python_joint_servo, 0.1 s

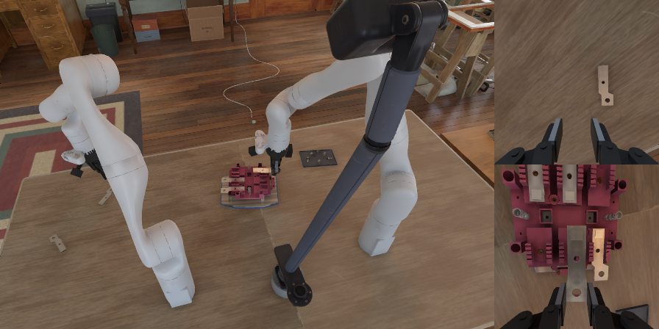R joints 61 24 22 116 -4 35 37, 374 -70 132, 16 -1 -99, 96 -24 16, 23. L joints -16 38 21 90 -21 62 -94, 497 526 130, -3 -15 -99, 66 74 -13, 34. Camera -408 223 989, 68 -17 -71, -25 -97 -1
right.servo_j([1.061, 0.417, 0.376, 2.024, -0.063, 0.616, 0.654])
right.gripper.move(0.023)
left.servo_j([-0.275, 0.661, 0.364, 1.569, -0.372, 1.082, -1.647])
left.gripper.move(0.034)

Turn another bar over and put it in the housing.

right.servo_j([1.091, 0.469, 0.388, 2.036, -0.046, 0.578, 0.609])
right.gripper.move(0.018)
left.servo_j([-0.223, 0.710, 0.429, 1.593, -0.335, 0.938, -1.728])
